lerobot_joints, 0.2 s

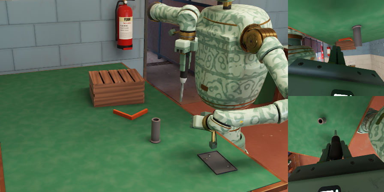R joints 111 -11 -86 83 141 -113 12, 361 136 341, 0 0 -100, -87 -50 0, 31. L joints 8 58 -21 103 138 -80 96, 363 237 115, -1 -87 -49, 95 -17 28, 2. Torso joints 334. Base. Camera 1082 1272 741, -39 -84 -37, -91 42 2
{"right_j1.pos": 111.3, "right_j2.pos": -11.0, "right_j3.pos": -86.4, "right_j4.pos": 83.0, "right_j5.pos": 140.7, "right_j6.pos": -113.0, "right_j7.pos": 11.9, "right_grip.pos": 28, "left_j1.pos": 8.2, "left_j2.pos": 57.8, "left_j3.pos": -20.5, "left_j4.pos": 102.5, "left_j5.pos": 138.4, "left_j6.pos": -79.8, "left_j7.pos": 96.5, "left_grip.pos": 2, "t1.pos": 334.4, "forward.pos": 0.0, "left.pos": 0.0, "turn_left.pos": 0.0}

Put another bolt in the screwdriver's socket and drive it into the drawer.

{"right_j1.pos": 111.4, "right_j2.pos": -11.0, "right_j3.pos": -86.4, "right_j4.pos": 83.0, "right_j5.pos": 140.8, "right_j6.pos": -113.1, "right_j7.pos": 11.9, "right_grip.pos": 0, "left_j1.pos": 9.1, "left_j2.pos": 53.5, "left_j3.pos": -22.0, "left_j4.pos": 99.3, "left_j5.pos": 147.7, "left_j6.pos": -80.7, "left_j7.pos": 98.5, "left_grip.pos": 3, "t1.pos": 334.5, "forward.pos": 0.0, "left.pos": 0.0, "turn_left.pos": 0.0}
